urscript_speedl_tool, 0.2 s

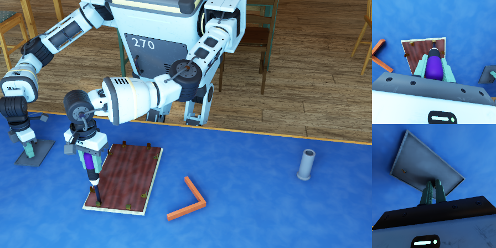R -585 859 1007, 1 100 0, 68 -1 -73, 9. L -277 706 768, 1 100 0, -91 1 41, 32. Base. Camera 878, 0 59 81, 100 0 0

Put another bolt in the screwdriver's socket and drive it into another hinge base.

speedl(in_tool([-0.017, 0.003, -0.028, 0.00, -0.01, -0.26]), a=5) # right
rq_move(233) # right
speedl(in_tool([0.000, 0.000, 0.000, 0.00, 0.00, 0.00]), a=5) # left
rq_move(255) # left
set_base([0.000, 0.000, 0.00])
